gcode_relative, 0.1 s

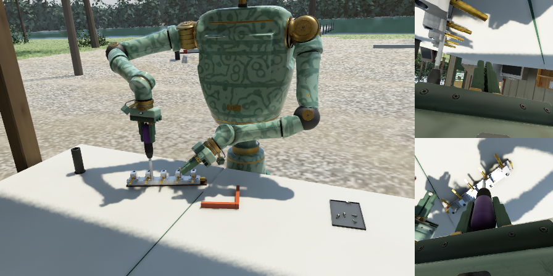R 387 -258 201, 2 0 -100, -1 -100 0, 32. L 401 -104 101, 59 -61 -53, 71 70 0, 3. Base. Camera 1300 437 618, -84 -41 -35, -42 91 -4

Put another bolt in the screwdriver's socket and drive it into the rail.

T1 G91 G1 X0.0 Y-0.1 Z1.7 A0.0 B0.0 C0.0 S0.0
T2 G91 G1 X0.0 Y0.0 Z0.0 A0.0 B0.0 C0.0 S0.0
